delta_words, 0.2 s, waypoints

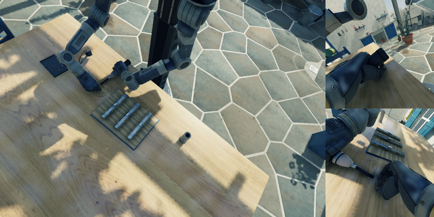R -243 912 540, 19 97 14, 67 -2 -74, 0, tips 18 39 106, 20 52 107, 7 45 63, -10 43 56, -22 42 51. L -115 917 705, -9 86 50, 61 44 -65, 0, tips 36 -65 102, 19 -35 71, 6 -34 71, -9 -30 67, -21 -29 66. Base. Camera 907, 15 89 42, 99 -17 0

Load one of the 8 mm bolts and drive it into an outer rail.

R down 2 tipaway 0t500505497i500495497m500499501r500499500l500500500 L down 2 near 1 tipright 1t497490495i502492485m500491485r499490483l499489478 B500500500
